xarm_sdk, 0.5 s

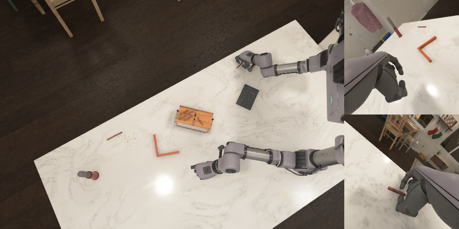R 267 -386 6, -1 -1 -100, 70 -71 0, 7, tips 15 31 109, 22 63 110, 5 43 74, -11 40 66, -27 37 60. L 450 321 149, 1 -1 -100, -93 -37 0, 5, tips 15 -32 108, 22 -61 109, 5 -43 74, -11 -40 66, -27 -38 59. Base. Camera 575 425 1358, 5 -28 -96, -99 -17 0
right.set_servo_cartesian([266.5, -385.7, 6.2, 180.0, 0.4, 44.4])
right.set_gripper_position(64)
right.move_thumb(15.3, 30.8, 108.6)
right.move_index(22.3, 62.9, 109.8)
right.move_middle(5.0, 43.1, 74.4)
right.move_ring(-11.3, 40.2, 66.0)
right.move_little(-27.0, 37.3, 59.7)
left.set_servo_cartesian([449.6, 321.3, 148.7, -179.8, -0.8, -68.1])
left.set_gripper_position(46)
left.move_thumb(15.4, -32.0, 107.9)
left.move_index(22.2, -61.3, 109.4)
left.move_middle(5.0, -43.2, 73.8)
left.move_ring(-11.3, -40.3, 65.8)
left.move_little(-27.1, -37.9, 59.0)
base.move(0.0, 0.0, 0.0)

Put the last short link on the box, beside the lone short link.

right.set_servo_cartesian([266.9, -385.4, -3.0, 180.0, 0.4, 44.4])
right.set_gripper_position(45)
right.move_thumb(15.2, 32.6, 108.3)
right.move_index(22.3, 61.7, 109.5)
right.move_middle(5.0, 43.1, 74.5)
right.move_ring(-11.4, 40.2, 66.1)
right.move_little(-27.0, 37.3, 59.8)
left.set_servo_cartesian([449.8, 321.1, 148.7, -179.8, -0.8, -68.1])
left.set_gripper_position(48)
left.move_thumb(15.4, -31.8, 107.9)
left.move_index(22.0, -61.4, 109.4)
left.move_middle(5.0, -43.9, 73.2)
left.move_ring(-11.5, -40.2, 65.9)
left.move_little(-27.4, -37.8, 59.1)
